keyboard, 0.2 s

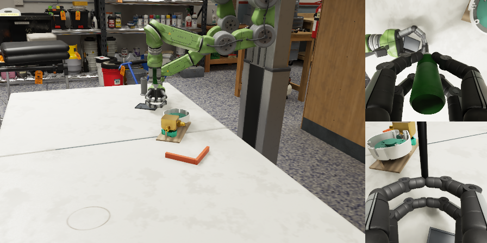R -122 548 1611, 2 39 -92, -100 0 -2, 0, tips 18 -7 131, 18 6 131, -18 6 130, -18 -6 130. L -119 401 1562, -2 94 35, 2 35 -94, 12, tips 19 15 145, 18 -13 146, -18 -4 144, -18 6 146. Base. Camera 1355, 1 37 93, 100 -3 0

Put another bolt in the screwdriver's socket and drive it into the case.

R> thumb 0 0 1 L> r4 s2 x12
